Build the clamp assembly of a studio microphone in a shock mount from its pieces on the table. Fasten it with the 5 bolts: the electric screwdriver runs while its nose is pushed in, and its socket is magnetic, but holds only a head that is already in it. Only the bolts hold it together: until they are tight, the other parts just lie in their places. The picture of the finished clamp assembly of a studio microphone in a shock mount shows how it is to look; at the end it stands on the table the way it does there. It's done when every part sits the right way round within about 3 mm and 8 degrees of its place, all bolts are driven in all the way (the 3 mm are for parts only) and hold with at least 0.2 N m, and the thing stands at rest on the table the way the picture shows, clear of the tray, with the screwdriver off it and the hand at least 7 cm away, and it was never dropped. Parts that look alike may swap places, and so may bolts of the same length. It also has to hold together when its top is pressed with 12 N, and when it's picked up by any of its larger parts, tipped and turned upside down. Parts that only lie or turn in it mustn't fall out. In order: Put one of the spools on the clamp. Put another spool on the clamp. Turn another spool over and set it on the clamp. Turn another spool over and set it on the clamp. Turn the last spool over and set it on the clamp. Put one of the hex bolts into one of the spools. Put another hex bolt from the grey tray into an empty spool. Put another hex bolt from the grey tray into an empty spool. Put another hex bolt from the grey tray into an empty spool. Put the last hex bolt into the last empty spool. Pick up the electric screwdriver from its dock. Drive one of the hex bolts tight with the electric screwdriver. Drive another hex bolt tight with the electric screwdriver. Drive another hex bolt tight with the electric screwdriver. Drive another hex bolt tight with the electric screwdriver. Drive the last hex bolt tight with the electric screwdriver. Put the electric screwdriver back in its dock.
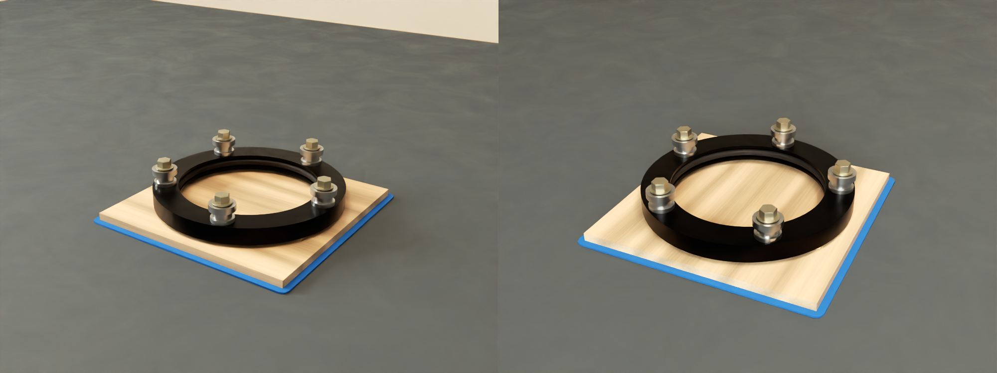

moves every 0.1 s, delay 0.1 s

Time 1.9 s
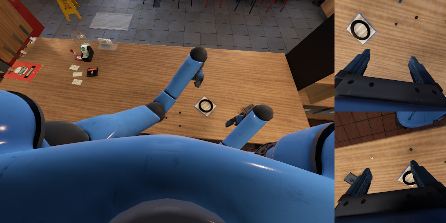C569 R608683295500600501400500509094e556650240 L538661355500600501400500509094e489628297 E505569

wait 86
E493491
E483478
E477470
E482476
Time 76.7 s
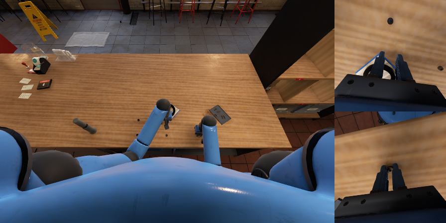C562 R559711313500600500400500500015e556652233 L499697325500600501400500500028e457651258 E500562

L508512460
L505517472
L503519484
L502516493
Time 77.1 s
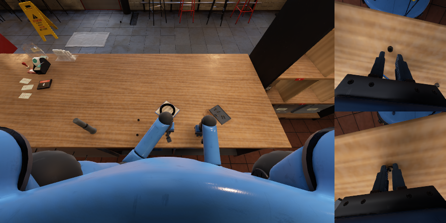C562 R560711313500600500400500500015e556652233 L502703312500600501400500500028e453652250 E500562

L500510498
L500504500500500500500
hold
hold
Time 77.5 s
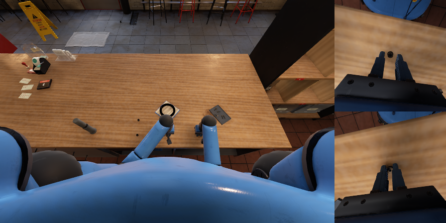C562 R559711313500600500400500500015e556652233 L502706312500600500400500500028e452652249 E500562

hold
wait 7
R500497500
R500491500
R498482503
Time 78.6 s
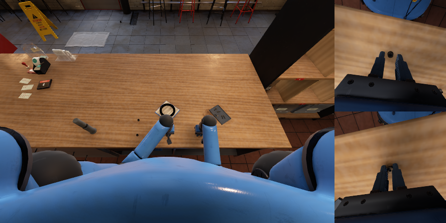C562 R559709313500600500400500500015e556652233 L502706312500600500400500500028e453652249 E500562

R492473509
R484471519
R475478530
R469487538
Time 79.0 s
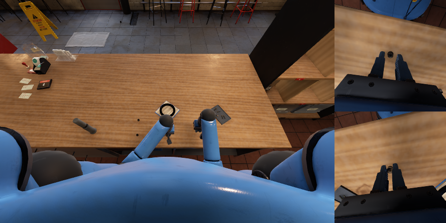C562 R553698321500600500400500500015e557652243 L502706312500600500400500500028e452652250 E500562

R467495541
R466499541
R466499541
R466499541
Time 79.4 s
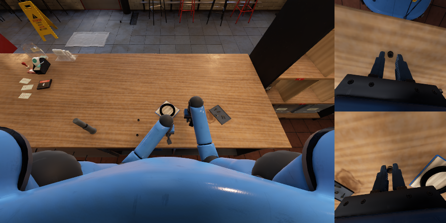C562 R538697339500600499400500500015e553651262 L502706312500600500400500500028e453652249 E500562

R465499541
R465499540
R467502539
R472507534
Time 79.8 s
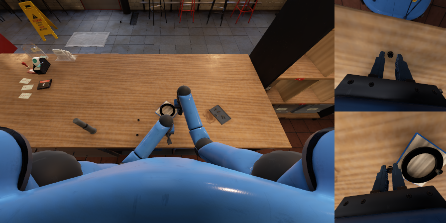C562 R523698356500600499400500500015e546644281 L502706312500600500400500500028e453652249 E500562

R480511525
R487513516
R494513508
R499511502
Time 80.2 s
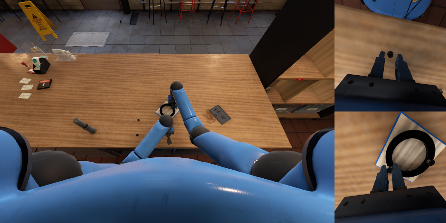C562 R516703364500600500400500500015e542639289 L502706312500600500400500500028e453652249 E500562

hold
hold
R500500500
R500500500
hold
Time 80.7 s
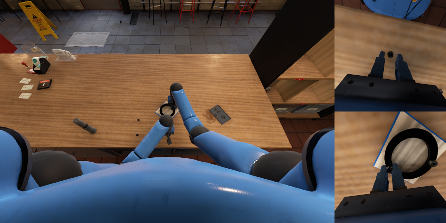C562 R516704364500600500400500500015e542639289 L502706312500600500400500500028e453652249 E500562

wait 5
R500500500
R500501500
R500503500
R500504500
R500503500
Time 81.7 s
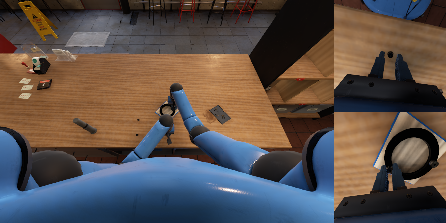C562 R516706364500600500400500500015e542639290 L502706312500600500400500500028e453652249 E500562

R500502500
R500501500
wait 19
R500500500500500500515
R500500500500500500511
hold
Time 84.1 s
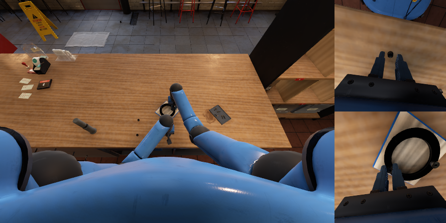C562 R516706365500600500400500500015e542639290 L502706312500600500400500500028e453652249 E500562

hold
R500500500
hold
R500496500500500501500 L500501500
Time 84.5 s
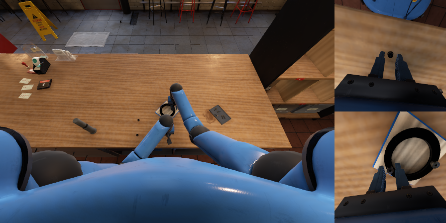C562 R516706364500600500400500500026e542639290 L502706312500600500400500500028e453652249 E500562

R500491500500500502500 L500504500
R501485497500500507500 L500506500
R503479492500500515500 L500507500
R506477486500500521503 L500507500
